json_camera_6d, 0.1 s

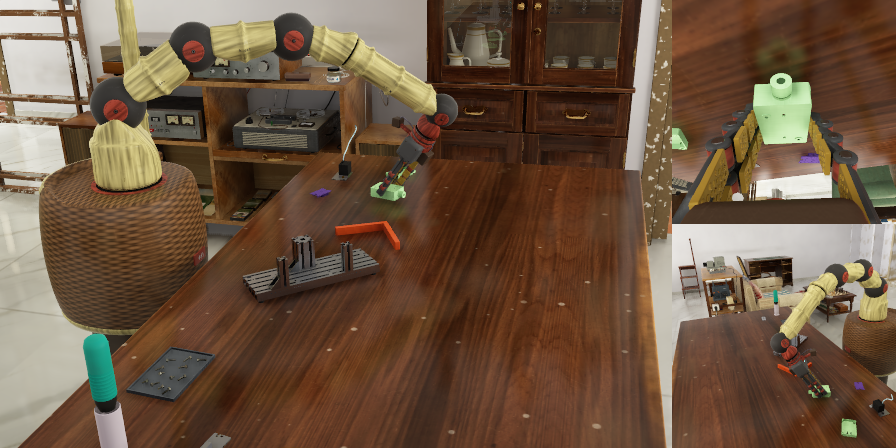R 143 -104 2184, -43 64 63, -58 34 -74, 49. Base. Camera 809, -4 -92 -39
{"arm": {"position": [0.143, -0.104, 2.184], "rotation": [0.694, 0.684, -0.224, -0.577, 0.343, -0.741], "gripper": 0.049}, "base": [0.000, 0.000, 0.000]}

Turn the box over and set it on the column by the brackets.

{"arm": {"position": [0.143, -0.119, 2.180], "rotation": [0.686, 0.609, -0.398, -0.645, 0.256, -0.720], "gripper": 0.040}, "base": [0.000, 0.000, 0.000]}
